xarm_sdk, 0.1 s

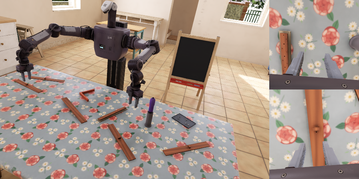R 615 -428 73, 0 0 -100, -99 12 0, 37. L 544 456 102, -1 0 -100, 37 93 0, 45. Base. Camera 1570 793 781, -84 -28 -46, -37 92 12
right.set_servo_cartesian([615.1, -428.2, 72.9, -179.9, -0.2, -97.0])
right.set_gripper_position(283)
left.set_servo_cartesian([544.0, 455.7, 101.9, -179.9, -0.3, 158.0])
left.set_gripper_position(346)
base.move(0.0, 0.0, 0.0)

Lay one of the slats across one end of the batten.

right.set_servo_cartesian([611.8, -435.1, 64.0, -180.0, -0.2, -97.0])
left.set_servo_cartesian([543.8, 455.7, 102.0, -180.0, -0.3, 158.0])
